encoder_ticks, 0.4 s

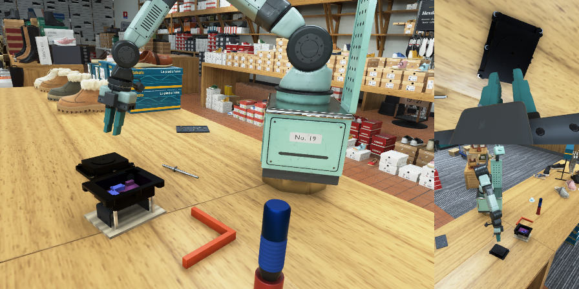R joints 4 49 19 99 -28 23 -54, 543 77 130, 20 9 -98, 98 -7 19, 19. Camera 81 870 389, 17 -93 -32, -98 -19 4
2089,2611,2264,3173,1727,2312,1436,19

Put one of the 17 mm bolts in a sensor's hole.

2177,2603,2231,3200,1770,2236,1485,24
